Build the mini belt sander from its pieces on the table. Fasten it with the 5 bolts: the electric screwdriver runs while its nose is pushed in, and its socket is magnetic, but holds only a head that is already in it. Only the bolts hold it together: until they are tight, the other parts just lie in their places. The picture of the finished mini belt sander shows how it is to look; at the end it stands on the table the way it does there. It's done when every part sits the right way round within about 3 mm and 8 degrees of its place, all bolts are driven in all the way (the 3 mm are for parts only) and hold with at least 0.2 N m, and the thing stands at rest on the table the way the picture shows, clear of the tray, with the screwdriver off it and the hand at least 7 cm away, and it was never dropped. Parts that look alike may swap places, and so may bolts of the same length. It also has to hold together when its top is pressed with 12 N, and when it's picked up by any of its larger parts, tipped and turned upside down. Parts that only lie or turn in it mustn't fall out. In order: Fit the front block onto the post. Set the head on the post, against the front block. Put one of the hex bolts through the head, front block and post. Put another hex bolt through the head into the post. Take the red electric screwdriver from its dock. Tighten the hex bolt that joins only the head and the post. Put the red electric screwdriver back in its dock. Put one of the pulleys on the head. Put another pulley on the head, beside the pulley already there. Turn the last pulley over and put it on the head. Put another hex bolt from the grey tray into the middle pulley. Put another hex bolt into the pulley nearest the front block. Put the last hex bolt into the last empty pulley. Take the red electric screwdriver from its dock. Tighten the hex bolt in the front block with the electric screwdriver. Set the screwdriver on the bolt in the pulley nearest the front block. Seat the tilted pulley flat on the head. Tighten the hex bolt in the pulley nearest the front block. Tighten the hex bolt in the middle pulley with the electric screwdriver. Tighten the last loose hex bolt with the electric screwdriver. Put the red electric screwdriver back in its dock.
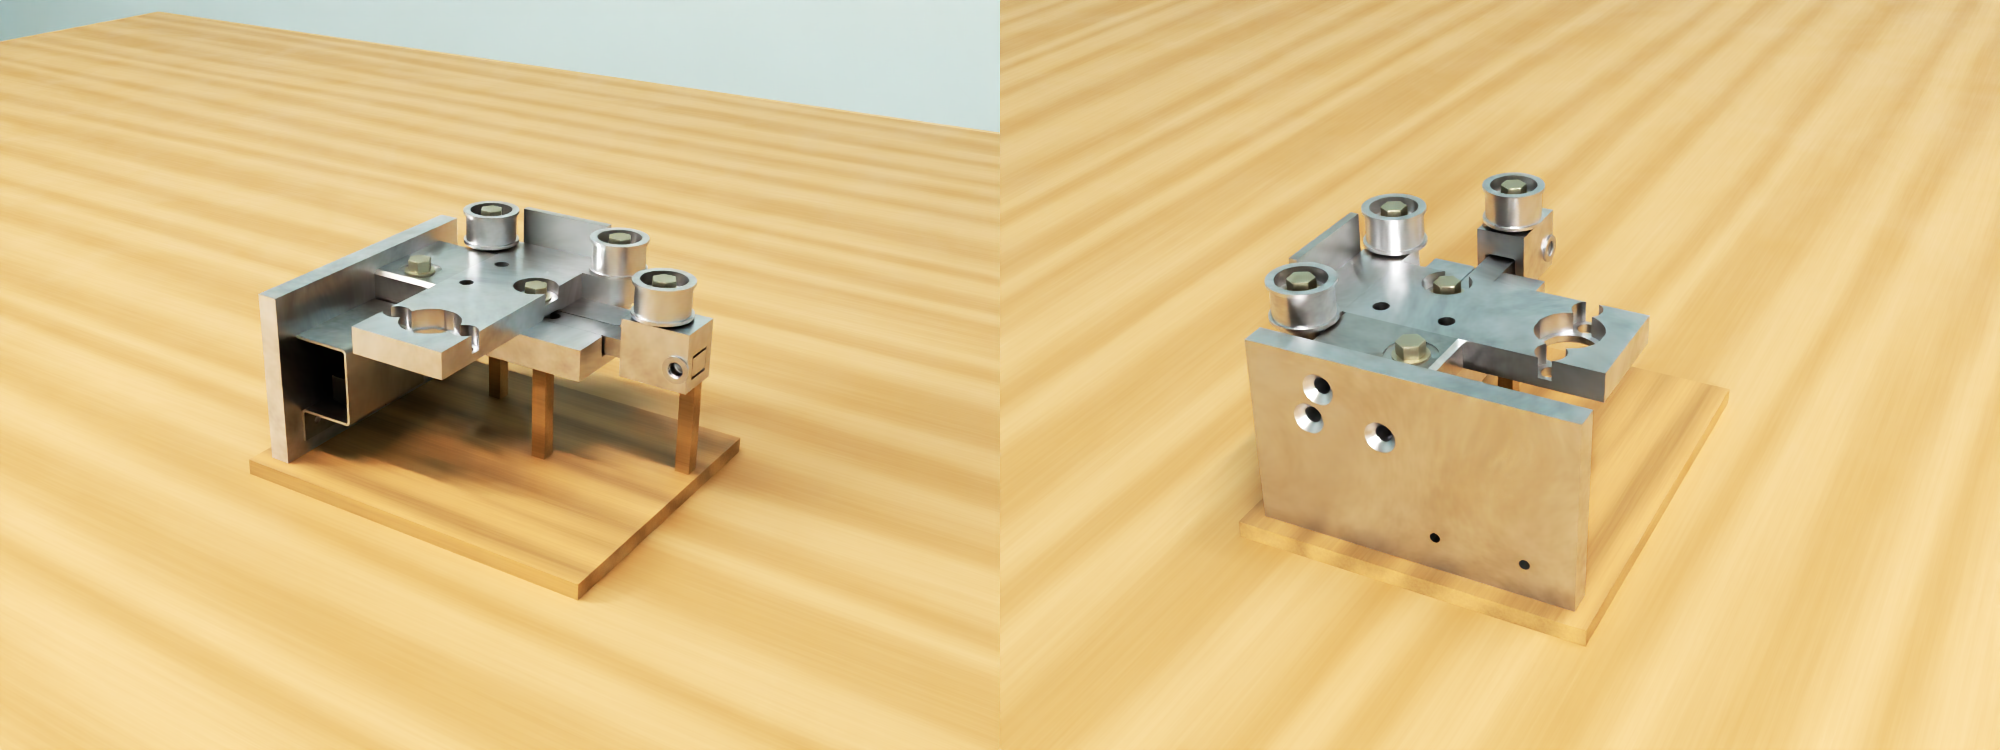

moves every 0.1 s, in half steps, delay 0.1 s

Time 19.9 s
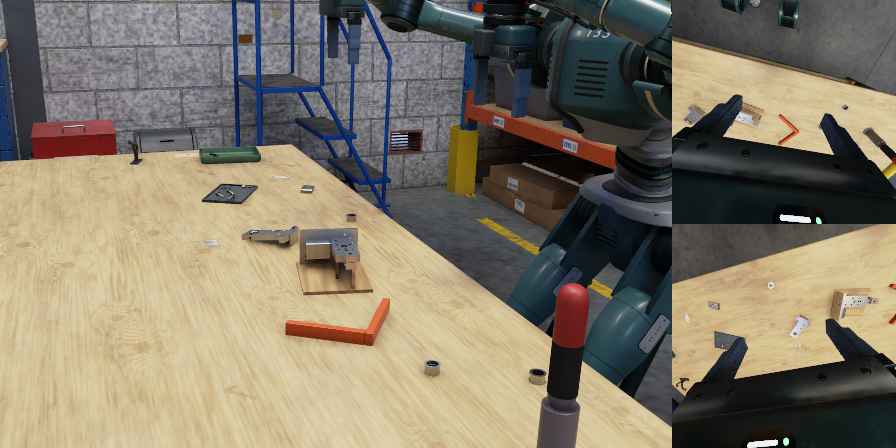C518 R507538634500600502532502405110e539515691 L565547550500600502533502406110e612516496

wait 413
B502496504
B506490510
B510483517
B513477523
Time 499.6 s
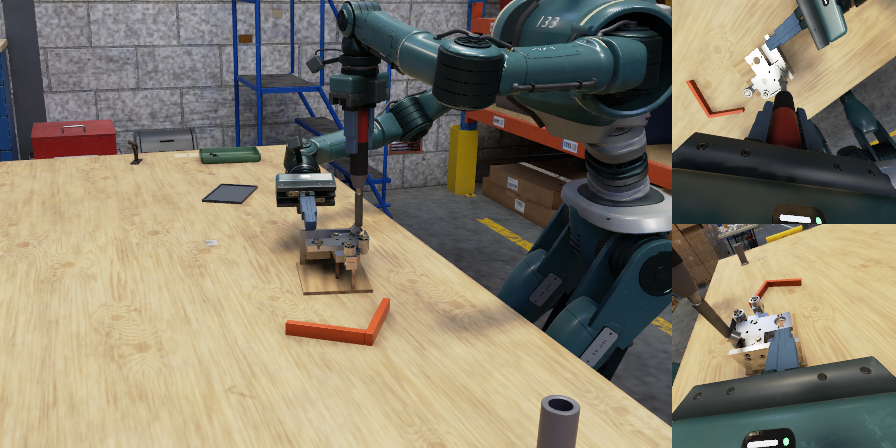C518 R492603574514536408401500485000e543574671 L512569573499600498562502579031e545529508

L501506494
L499506496
L498506497
L495508496
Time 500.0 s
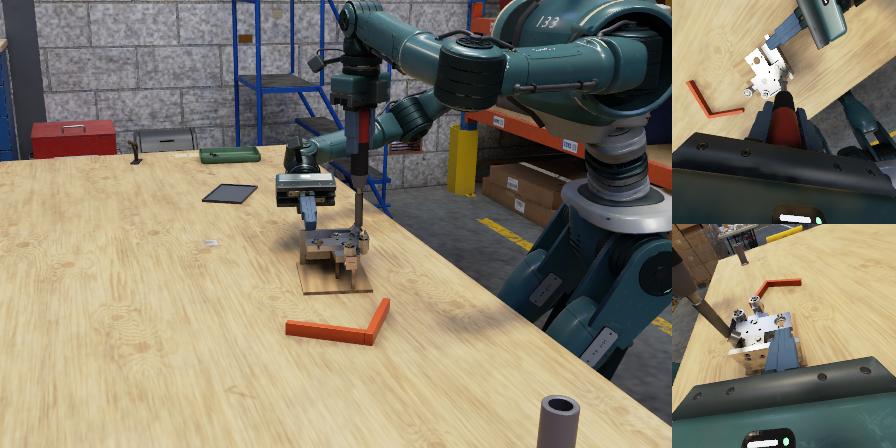C518 R492603574514536408401500485000e543574671 L512569573499600500562501579031e545529507

L494508499
L496506501
L497506502
L498506501
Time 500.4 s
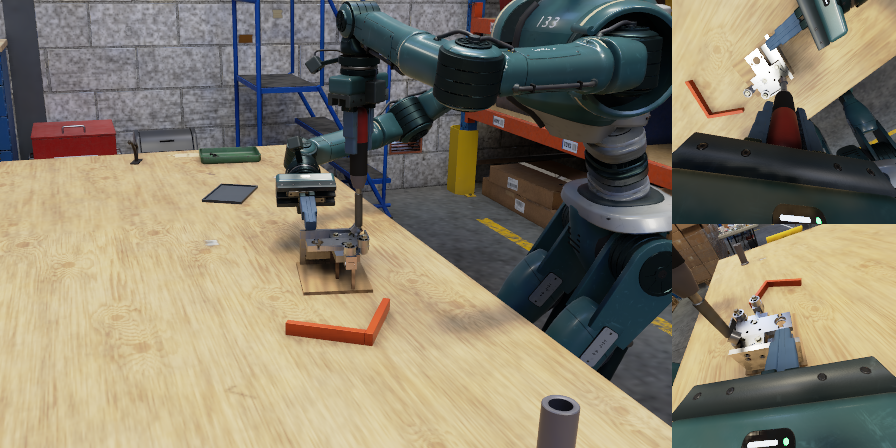C518 R492603574514536408401500485000e543574671 L512570573500600499562501579031e545529508

hold
L500506497
L500504497
L499502498
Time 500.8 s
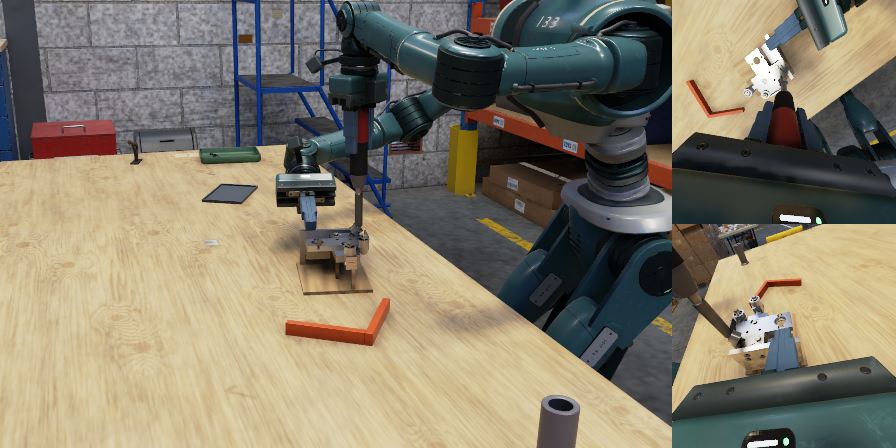C518 R492603574514536408401500485000e543574671 L512570573499600499562501579031e545529508

L499502498
hold
hold
hold
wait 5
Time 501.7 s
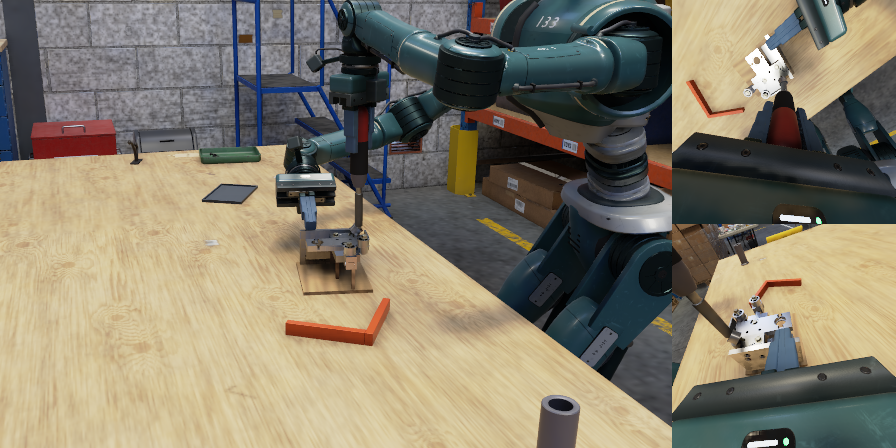C518 R492603574514536408401500485000e543574671 L512569573499600499562501579031e545529508

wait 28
L497506500
L496508501
hold
L498508501
L501506502
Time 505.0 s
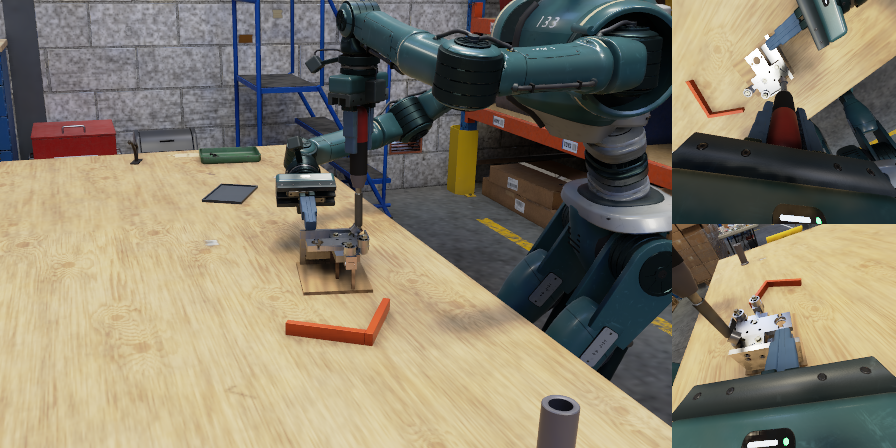C518 R492603574514536408401500485000e543574671 L512569573500600499562501579031e545529508

L503506500
L502506499
L502506496
L499506496
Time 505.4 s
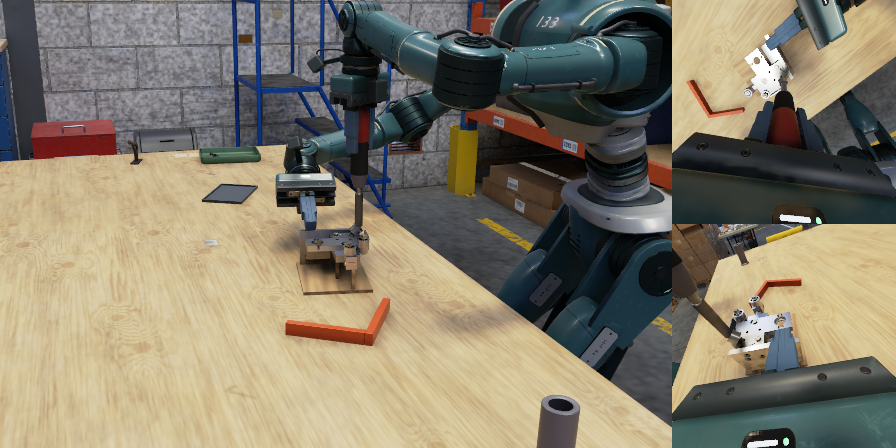C518 R492603574514536408401500485000e543574671 L512569573499600499562502579031e545529508

L498506494
L496506495
L496506498
L496506501
